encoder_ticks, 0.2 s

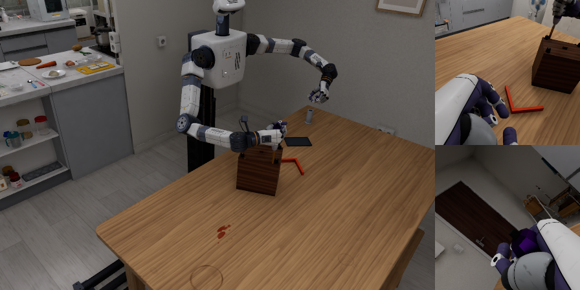R joints 29 35 -11 76 126 -56 5, 626 -220 347, -8 100 4, 99 7 13, 0, tips 35 64 103, 20 37 68, 5 36 68, -9 32 64, -22 30 62. L joints 67 68 -77 93 135 -56 -17, 500 242 272, -41 -58 -71, -82 58 0, 5, tips 18 -33 107, 18 -61 108, 6 -44 74, -10 -41 66, -22 -39 59. Torso joints 761. Base. Camera 1310 -1392 1065, -57 63 -53, 73 69 2
2377,2441,1923,2915,3481,1410,2105,0,35,64,103,20,37,68,5,36,68,-9,32,64,-22,30,62,2806,2825,1173,3102,3588,1412,1857,5,18,-33,107,18,-61,108,6,-44,74,-10,-41,66,-22,-39,59,761,0,0,2048

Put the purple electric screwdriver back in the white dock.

2362,2433,1943,2916,3494,1400,2076,0,35,65,102,20,46,57,5,45,57,-10,44,51,-22,39,47,2807,2824,1173,3101,3586,1411,1859,5,18,-33,107,18,-61,108,6,-43,74,-10,-41,66,-21,-40,59,760,0,0,2048
